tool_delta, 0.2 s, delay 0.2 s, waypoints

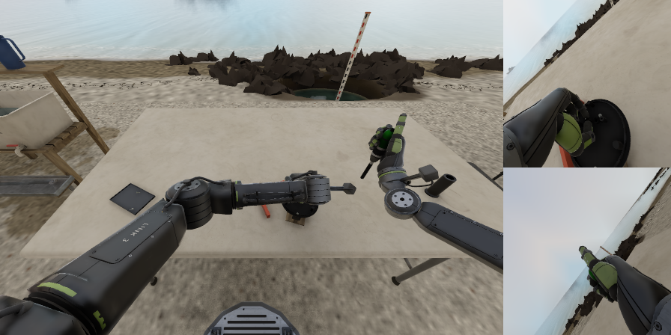R 341 292 448, -54 -20 81, 84 -22 51, 0, tips 68 94 80, 22 47 83, 6 36 71, -12 35 71, -28 43 74. L 167 533 385, -1 100 7, 1 7 -100, 1, tips 17 -34 106, 19 -56 108, 7 -45 64, -10 -42 58, -21 -41 52. Base. Head 0 45. Camera 593, 0 71 71, 100 0 0

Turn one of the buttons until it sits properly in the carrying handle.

R500501501500500500500t496502500i500500499m500502498r500501497l500500498 L500502500500500500499t500497498i501505497m500500500r500501500l501501501 B500500500
